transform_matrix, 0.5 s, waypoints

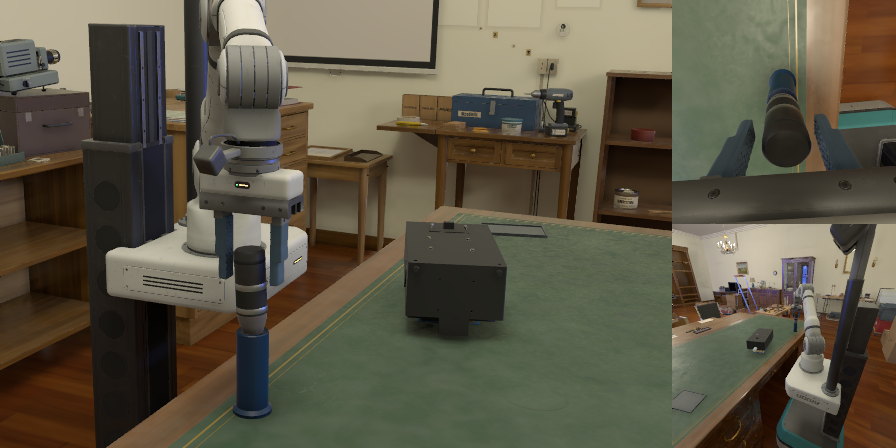R 381 -566 177, 0 0 -100, -100 1 0, 55. Base. Camera 771 -1409 461, -31 92 -24, 94 33 3
matrix: -0.008 -1.000 -0.001 0.381 -1.000 0.008 0.000 -0.566 0.000 0.001 -1.000 0.177; gripper: 0.055
base: 0.000 0.000 0.000

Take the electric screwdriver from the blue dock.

matrix: -0.007 -1.000 0.000 0.379 -1.000 0.007 -0.001 -0.565 0.001 0.000 -1.000 0.146
